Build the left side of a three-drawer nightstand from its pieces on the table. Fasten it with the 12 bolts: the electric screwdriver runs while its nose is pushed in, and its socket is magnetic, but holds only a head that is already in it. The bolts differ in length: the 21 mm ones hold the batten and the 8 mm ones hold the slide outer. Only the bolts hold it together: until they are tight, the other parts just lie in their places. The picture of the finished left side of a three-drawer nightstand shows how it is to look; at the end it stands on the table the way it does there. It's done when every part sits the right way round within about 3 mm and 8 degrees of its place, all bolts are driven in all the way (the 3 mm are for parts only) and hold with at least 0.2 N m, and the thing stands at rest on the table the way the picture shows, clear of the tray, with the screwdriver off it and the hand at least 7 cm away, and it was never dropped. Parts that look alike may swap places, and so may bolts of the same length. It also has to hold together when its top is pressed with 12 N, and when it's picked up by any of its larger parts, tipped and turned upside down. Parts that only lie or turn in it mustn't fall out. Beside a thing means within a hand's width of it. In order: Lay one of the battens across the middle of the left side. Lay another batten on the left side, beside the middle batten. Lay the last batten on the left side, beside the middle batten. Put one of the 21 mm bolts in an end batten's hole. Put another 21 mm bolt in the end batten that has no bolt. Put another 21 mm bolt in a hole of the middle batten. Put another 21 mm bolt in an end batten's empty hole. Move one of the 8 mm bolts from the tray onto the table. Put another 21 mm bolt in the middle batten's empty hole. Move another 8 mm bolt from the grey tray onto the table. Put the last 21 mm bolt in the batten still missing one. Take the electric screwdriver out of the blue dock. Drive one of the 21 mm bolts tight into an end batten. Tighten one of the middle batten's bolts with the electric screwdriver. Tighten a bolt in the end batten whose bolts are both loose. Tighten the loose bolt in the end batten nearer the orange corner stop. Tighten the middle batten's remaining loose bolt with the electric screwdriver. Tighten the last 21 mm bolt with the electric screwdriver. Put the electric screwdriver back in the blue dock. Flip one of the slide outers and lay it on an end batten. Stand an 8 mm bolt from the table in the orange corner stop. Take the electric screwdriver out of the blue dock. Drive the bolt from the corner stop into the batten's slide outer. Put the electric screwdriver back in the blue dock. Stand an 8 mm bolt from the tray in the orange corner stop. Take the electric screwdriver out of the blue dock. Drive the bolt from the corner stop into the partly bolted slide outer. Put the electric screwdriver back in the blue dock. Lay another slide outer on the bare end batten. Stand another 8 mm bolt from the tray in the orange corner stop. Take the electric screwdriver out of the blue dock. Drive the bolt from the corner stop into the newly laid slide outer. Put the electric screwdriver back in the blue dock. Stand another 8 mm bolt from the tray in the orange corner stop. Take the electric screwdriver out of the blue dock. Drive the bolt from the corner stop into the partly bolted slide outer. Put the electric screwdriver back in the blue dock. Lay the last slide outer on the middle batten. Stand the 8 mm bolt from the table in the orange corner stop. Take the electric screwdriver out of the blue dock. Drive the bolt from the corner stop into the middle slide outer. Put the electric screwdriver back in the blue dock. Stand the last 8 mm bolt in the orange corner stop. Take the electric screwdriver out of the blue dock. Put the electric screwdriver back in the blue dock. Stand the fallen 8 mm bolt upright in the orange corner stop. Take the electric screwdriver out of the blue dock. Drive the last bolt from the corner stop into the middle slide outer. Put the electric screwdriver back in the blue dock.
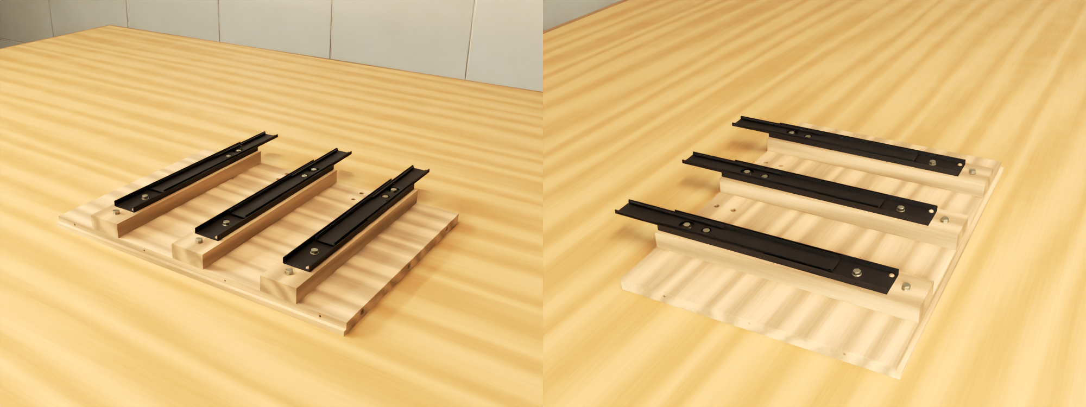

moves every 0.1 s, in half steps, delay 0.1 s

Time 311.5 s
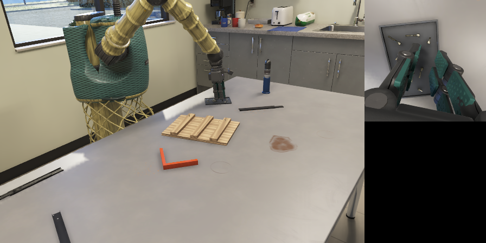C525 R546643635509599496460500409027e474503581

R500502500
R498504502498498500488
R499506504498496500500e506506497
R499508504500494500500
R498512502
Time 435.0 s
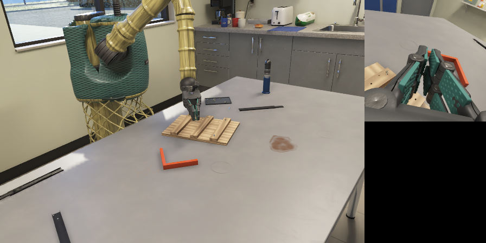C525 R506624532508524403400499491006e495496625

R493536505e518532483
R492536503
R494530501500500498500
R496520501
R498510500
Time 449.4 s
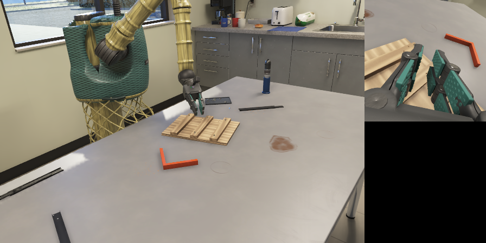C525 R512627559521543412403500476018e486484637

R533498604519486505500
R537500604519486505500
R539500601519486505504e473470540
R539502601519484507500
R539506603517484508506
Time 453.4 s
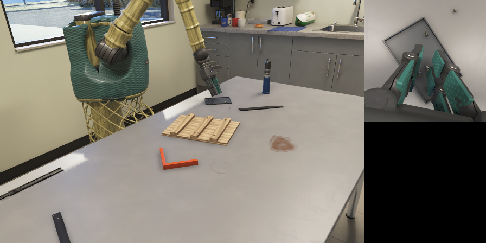C525 R541641644532586461423499436010e482478656

R498510502500498500500
R498512502
R498512500500498500500
R500510500
R500510500
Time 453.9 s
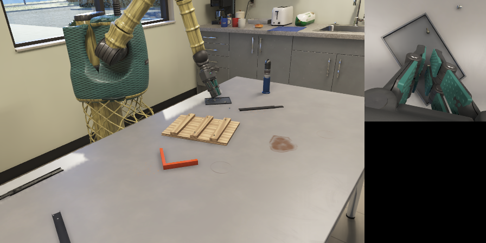C525 R541644644532586461424499435011e485480656

R502510500500500500503
R502508500500500500503
R500506500500500500496
hold
R500502498
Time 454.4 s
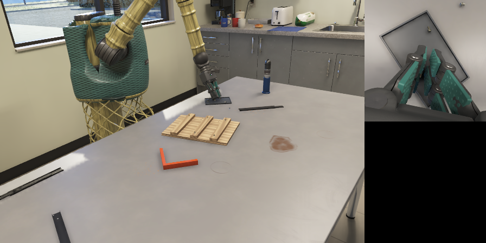C525 R541646644532586461424499435010e486482656

R500504498
R500506500
hold
R500500500
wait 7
R500500502
R503500504500500500491
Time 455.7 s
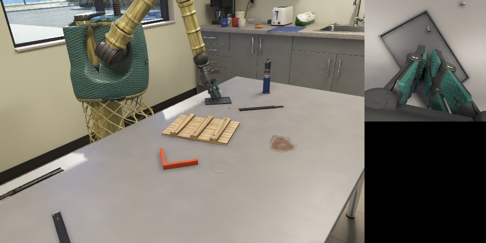C525 R541646644532587462424499435010e487482656

hold
hold
hold
hold
hold
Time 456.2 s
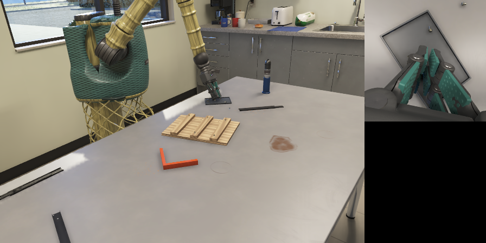C525 R541646644532587462424499435006e487482656

hold
hold
hold
hold
hold
hold
R500502500
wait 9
R502498500
R504492497
R511484494
R521476491
R534474485
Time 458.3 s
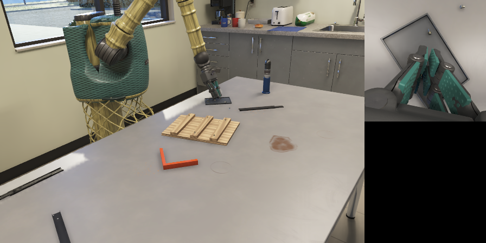C525 R543644643532587461424499435006e485480656

R548472481
R561474475e500500470
R572480469
R582490466e519522453
R586500463
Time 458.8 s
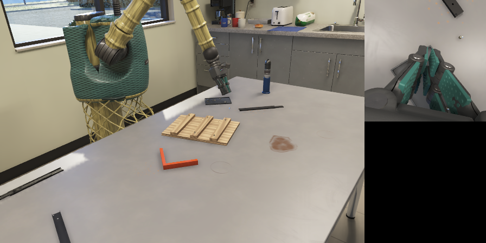C525 R557638638532587462424499435006e485481650

R580510464
R570518470e534540467
R557520476
R544520480
R528518486
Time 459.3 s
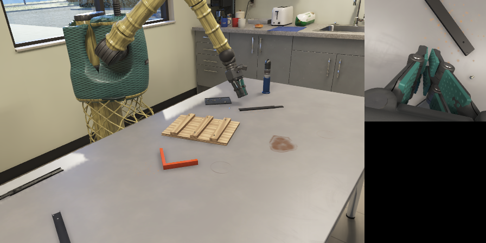C525 R578642628531587462424499435006e495493637

R515516494
R508510497
hold
hold
hold
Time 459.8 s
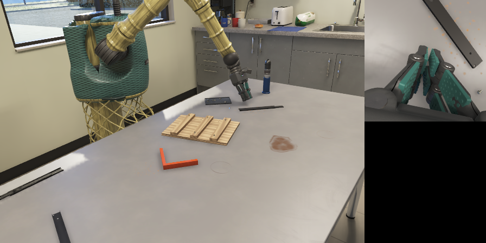C525 R582645626532587462424499435006e497495637

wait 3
R500502502
R500504502
hold
R500504500
R498506500
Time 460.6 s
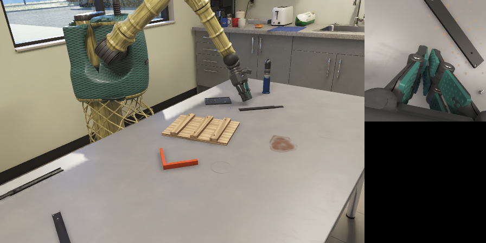C525 R582645627532587462424499435006e497496638

R498506502
R500504502
R500504500e503506495
R500506500
R500506500
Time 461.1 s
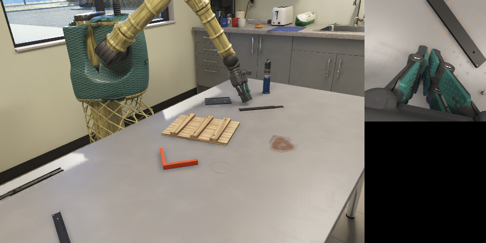C525 R582647627532587462424499435006e498497638

R500500500
hold
hold
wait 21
R500500502500500500514
R500500502500500500506
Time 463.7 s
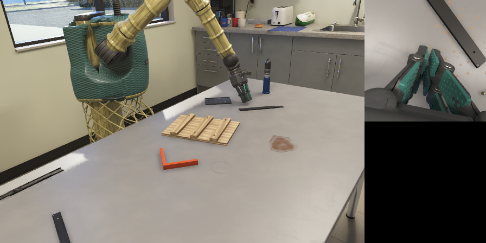C525 R582647627532587462424499435007e498497638

hold
hold
hold
hold
hold
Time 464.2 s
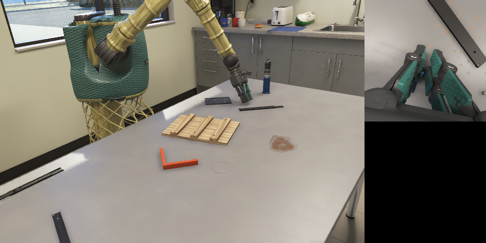C525 R582647627532587462424499435012e498497638

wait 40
R500498500
R500494500
R498488500500498500500
R490482503503494504500
R479476507507492505500
R467472511509488509500
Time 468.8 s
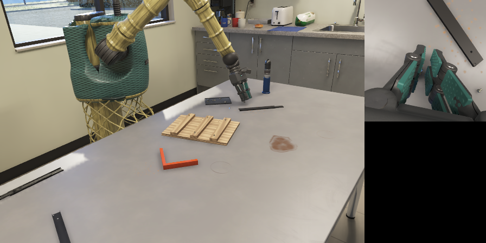C525 R580643627531588465426499432012e494493634

R456470516510482513500
R445474522514476516500
R433480524517472520504e447492384
R421492526518470524500
R417504528516468526510
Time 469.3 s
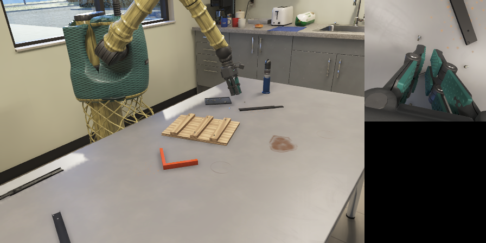C525 R563637633523596483444498417016e482489609

R423514529516470524500e469534399
R435520526513474522504
R448522518511478519500
R460522514508482515500
R471518510506488511500
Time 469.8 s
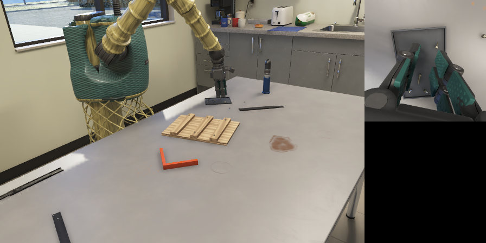C525 R547642639507600497465499406027e477497591

R481514507503492508500
hold
R498500500500500502500
hold
R500500500
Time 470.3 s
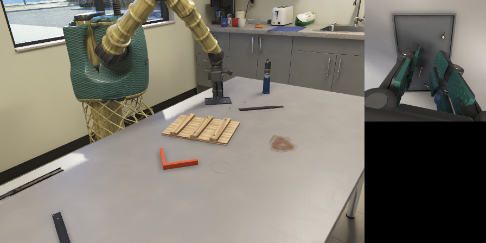C525 R544644640503600498468500405027e477499589

hold
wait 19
R500500502500500500491
hold
R500502500500498500487
R500506500
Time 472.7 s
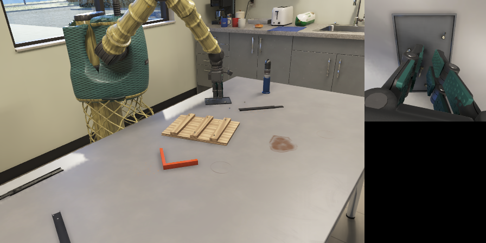C525 R544644640503600498469499405014e478500589

R500510500500498500500
R500510502
R500510502500498500500
R500510502
R500508502
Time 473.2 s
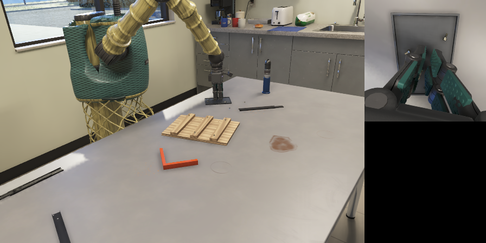C525 R544646640503600498470499405011e479501589

R500506502
R500506500
R500506500
hold
R498502500
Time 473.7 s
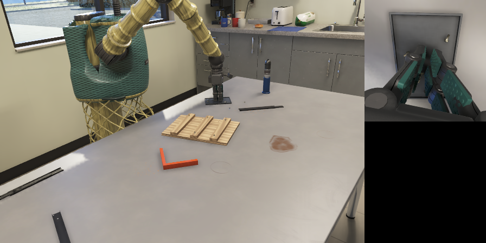C525 R544649640503600498470500404011e480502589

R500500500
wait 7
R498500502
R496500501500500500494
R496500501500500500489
hold
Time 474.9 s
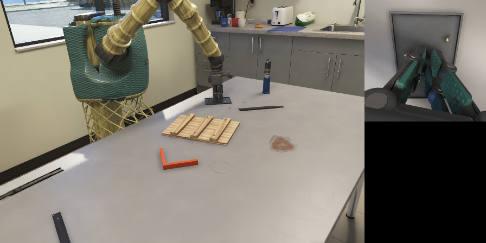C525 R544649640503600499470500404007e480502589

hold
hold
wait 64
R500496500
R500488500
R497478496498504498500
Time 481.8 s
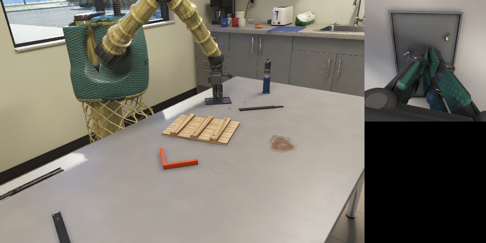C525 R544648640503600499470500404006e479501589

R493468491497508494500
R487458482497514490500
R482450470494518489500
R476444461490524485500
R471442452487530482500e440418549
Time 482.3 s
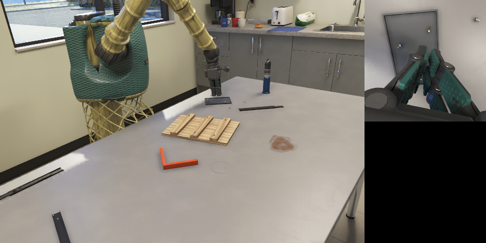C525 R540636633513599493456499410006e468487594

R465444442485534480500
R460450433483536478500
R457460425481538479500e461424607
R454470420479538479500e474442603
R451476416477538481500e484460585
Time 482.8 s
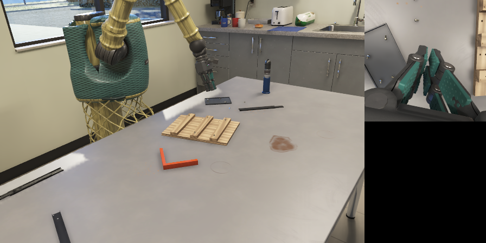C525 R529623614527592471428499430006e455466616

R449478412475538483500e490476554
R447482413473538484500
R447488413472540486500e506500513
R447490413470540488500
R447490413470538490500
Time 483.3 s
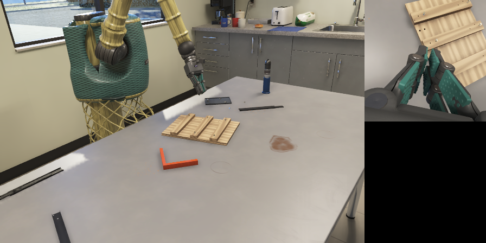C525 R514619590524577441408499461006e454463623

R447492415471538492500
R447498415469540494500e550524513
R447502413467540497500
R445506411467540499500
R444508417468542501500e580550507
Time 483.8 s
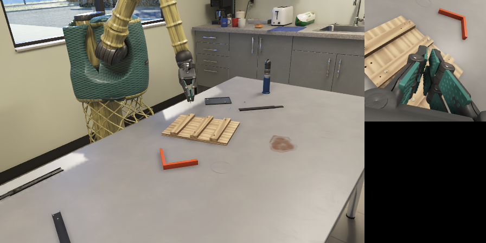C525 R500618566502557418400499497006e466470626

R444512423466542505500
R450514431467540507500e584568496
R457514438471538506500
R462514449475532508500
R468514460479526507500
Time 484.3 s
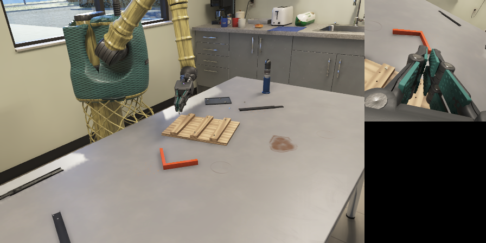C525 R486621547469532410405499532006e486486625

R480512475484520504500
R490508483490514503500
R495504493494508503500
hold
hold
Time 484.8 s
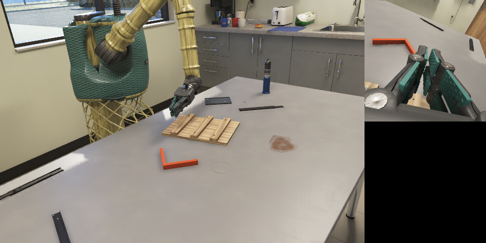C525 R483623543458523412410500543006e492494623

hold
hold
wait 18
R498506500e501504492
R498516500
R498530500
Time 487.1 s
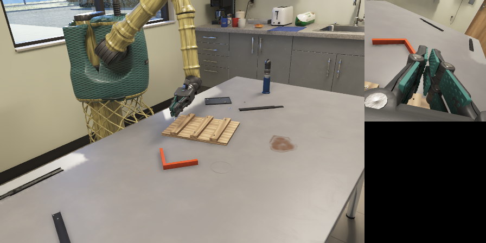C525 R483624543458523412410500543006e493495622

R496540503
R496544503e522536485
R498538500502500500500
R498526500
R500514502
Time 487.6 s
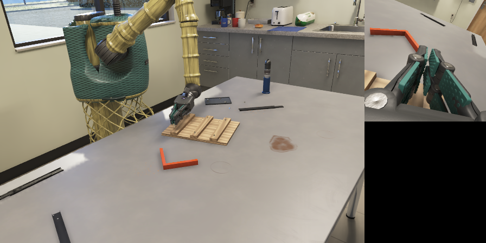C525 R483633543458524412410499543006e498503620

hold
R500500500
hold
hold
hold
